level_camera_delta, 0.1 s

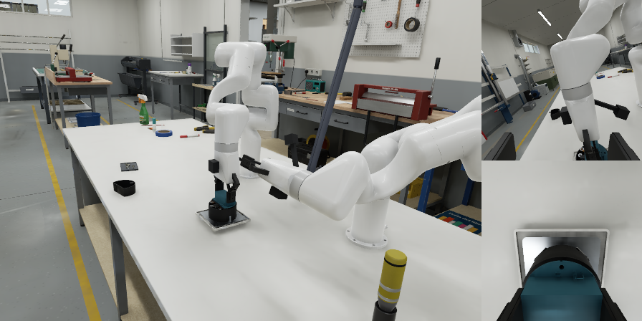R -39 442 1026, -1 100 0, 53 0 -85, 69. L 55 282 865, -65 -9 76, 71 28 64, 89. Camera 1305, 1 30 95, 100 -3 0

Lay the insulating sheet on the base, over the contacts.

R501501500500500500514
